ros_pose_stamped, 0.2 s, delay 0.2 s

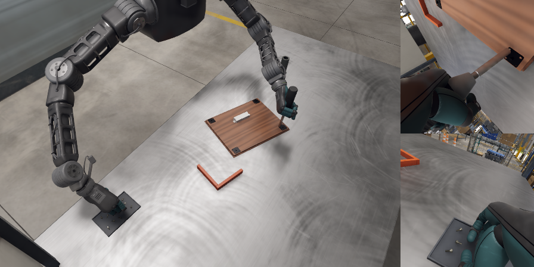R 402 -672 17, -2 26 -97, 99 10 0, 6, tips 17 31 106, 18 62 108, 6 44 74, -10 40 66. L 677 69 124, 94 23 -26, -14 94 32, 0, tips 36 -62 103, 19 -35 73, 5 -35 72, -9 -30 68. Base. Camera 936 -801 962, -45 47 -76, 72 69 0
right_pose: {position: {x: 0.4019, y: -0.6725, z: 0.0170}, orientation: {x: -0.664, y: -0.736, z: -0.089, w: 0.097}}
right_gripper: {position: 0.0065}
right_thumb: {thumb_x: 0.0174, thumb_y: 0.0315, thumb_z: 0.1063}
right_index: {index_x: 0.0183, index_y: 0.0619, index_z: 0.1078}
right_middle: {middle_x: 0.0065, middle_y: 0.0440, middle_z: 0.0743}
right_ring: {ring_x: -0.0100, ring_y: 0.0400, ring_z: 0.0658}
left_pose: {position: {x: 0.6775, y: 0.0692, z: 0.1237}, orientation: {x: 0.038, y: 0.793, z: 0.174, w: 0.582}}
left_gripper: {position: 0.0000}
left_thumb: {thumb_x: 0.0358, thumb_y: -0.0621, thumb_z: 0.1034}
left_index: {index_x: 0.0195, index_y: -0.0350, index_z: 0.0731}
left_middle: {middle_x: 0.0052, middle_y: -0.0348, middle_z: 0.0720}
left_ring: {ring_x: -0.0092, ring_y: -0.0305, ring_z: 0.0683}
base: {forward: 0.0000, left: 0.0000, turn_left: 0.000}

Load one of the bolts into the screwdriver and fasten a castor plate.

right_pose: {position: {x: 0.4013, y: -0.6727, z: 0.0171}, orientation: {x: -0.664, y: -0.736, z: -0.089, w: 0.097}}
right_gripper: {position: 0.0067}
right_thumb: {thumb_x: 0.0174, thumb_y: 0.0318, thumb_z: 0.1063}
right_index: {index_x: 0.0179, index_y: 0.0614, index_z: 0.1077}
right_middle: {middle_x: 0.0064, middle_y: 0.0440, middle_z: 0.0744}
right_ring: {ring_x: -0.0100, ring_y: 0.0403, ring_z: 0.0658}
left_pose: {position: {x: 0.6763, y: 0.0700, z: 0.1187}, orientation: {x: 0.038, y: 0.790, z: 0.177, w: 0.586}}
left_thumb: {thumb_x: 0.0338, thumb_y: -0.0727, thumb_z: 0.0969}
left_index: {index_x: 0.0216, index_y: -0.0418, index_z: 0.0517}
left_middle: {middle_x: 0.0055, middle_y: -0.0426, middle_z: 0.0506}
left_ring: {ring_x: -0.0092, ring_y: -0.0420, ring_z: 0.0463}
